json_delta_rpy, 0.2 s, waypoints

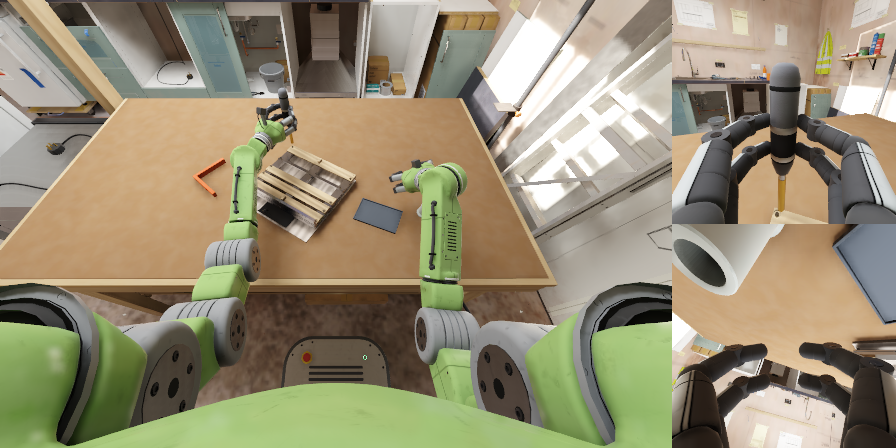R 631 -232 870, 74 0 -67, -26 92 -29, 30, tips 18 -23 131, 18 23 131, -18 23 131, -18 -23 131. L 845 172 950, 94 -34 0, -34 -94 1, 24, tips 19 19 145, 18 -20 146, -18 -20 146, -18 19 145. Base. Head 0 58. Camera 103 0 1421, 53 0 -85, 0 -100 0

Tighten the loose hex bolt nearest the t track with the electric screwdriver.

{"right": {"position": {"x": 0.5, "y": -0.3, "z": 0.1}, "index": {"index_x": 0.0, "index_y": 0.4, "index_z": 0.1}, "middle": {"middle_x": 0.0, "middle_y": -0.2, "middle_z": 0.0}, "ring": {"ring_x": 0.0, "ring_y": -0.1, "ring_z": -0.1}}, "left": {"position": {"x": -43.9, "y": -65.2, "z": 8.5}, "rotation": {"roll": 0.5, "pitch": -0.1, "yaw": 0.0}, "grip": 0.07, "thumb": {"thumb_x": 0.0, "thumb_y": -28.1, "thumb_z": -14.0}, "index": {"index_x": 0.0, "index_y": 44.9, "index_z": -28.9}, "middle": {"middle_x": 0.0, "middle_y": 45.9, "middle_z": -29.9}, "ring": {"ring_x": 0.0, "ring_y": -41.0, "ring_z": -23.0}}, "base": {"forward": 0.0, "left": -0.2, "turn_left": -0.1}}
